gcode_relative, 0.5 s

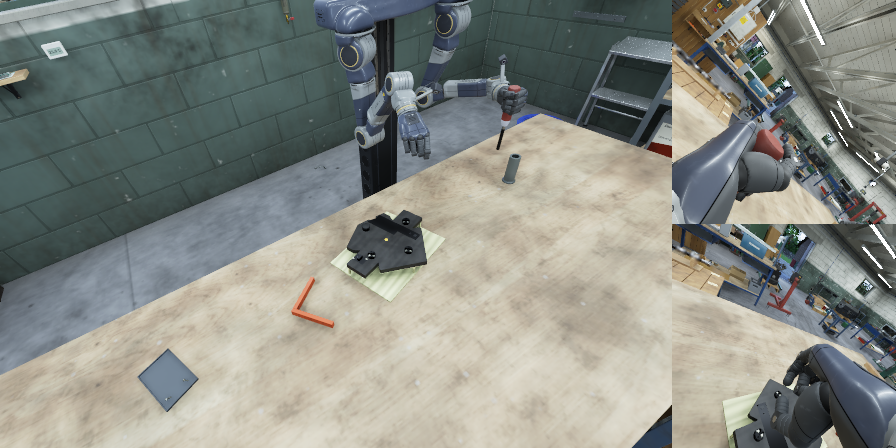R 440 -229 277, 26 1 -97, 88 -42 23, 5, tips 17 32 106, 18 62 108, 6 43 74, -10 40 66, -21 39 60. L 445 90 350, 25 -96 9, -96 -26 -12, 0, tips 35 -63 103, 20 -35 73, 5 -34 73, -9 -30 70, -19 -28 67. Base. Camera 1061 -827 829, -67 30 -68, 51 85 -12

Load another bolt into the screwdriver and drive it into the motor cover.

T1 G91 G1 X0.1 Y1.6 Z0.3
T2 G91 G1 X-0.3 Y1.2 Z0.0
T2 M100 (thumb) 0.0 0.5 1.1
T2 M100 (little) -0.8 -0.1 1.1
M100 (base) 2.1 -20.3 0.0
